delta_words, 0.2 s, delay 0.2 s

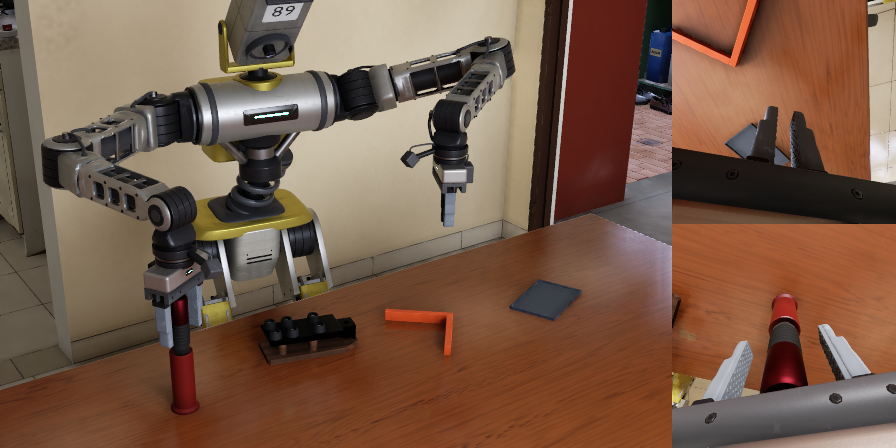R -254 765 1393, 0 100 0, -45 0 -89, 70. L 218 735 1785, 0 100 0, -8 0 100, 15. Base. Camera 916, 0 39 92, 100 0 0

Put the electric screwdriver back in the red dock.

R up 28 L right 0 B500500500
